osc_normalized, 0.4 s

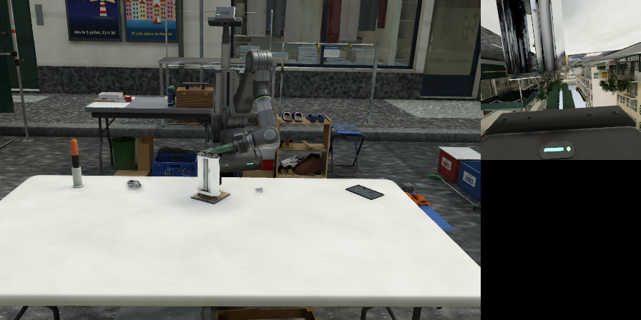R 522 -183 991, -27 -92 -28, 96 -29 0, 6. Base. Camera 2240 -551 1518, -92 25 -31, 25 97 2

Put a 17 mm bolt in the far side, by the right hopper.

[-0.007, -0.002, -0.014, 0.000, 0.000, 0.000, 1.00, 0.000, 0.000, 0.000]
